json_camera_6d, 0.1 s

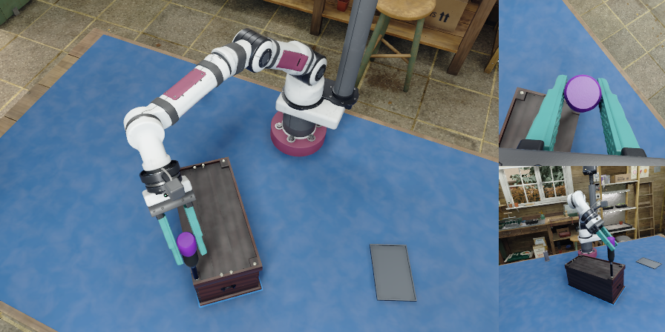R -109 159 799, 27 91 32, -90 35 -24, 35. Camera 1068, 0 -57 -82
{"arm": {"position": [-0.109, 0.159, 0.799], "rotation": [0.334, 0.221, -0.917, -0.903, 0.353, -0.244], "gripper": 0.035}}

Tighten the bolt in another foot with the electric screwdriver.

{"arm": {"position": [-0.108, 0.160, 0.800], "rotation": [0.334, 0.219, -0.917, -0.904, 0.351, -0.245], "gripper": 0.025}}
